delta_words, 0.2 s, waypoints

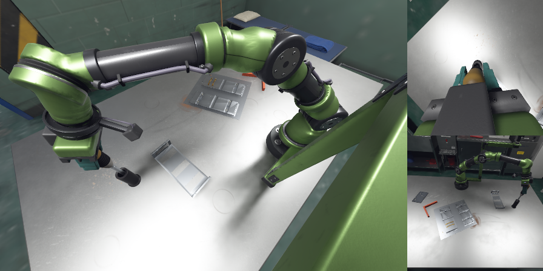R -266 305 128, -39 91 -10, -23 0 97, 38. Camera 531, 0 85 52, 100 0 0

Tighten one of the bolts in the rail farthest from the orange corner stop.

R right 9 up 31 away 18 tipaway 1 cw 2 tipright 2 close 10
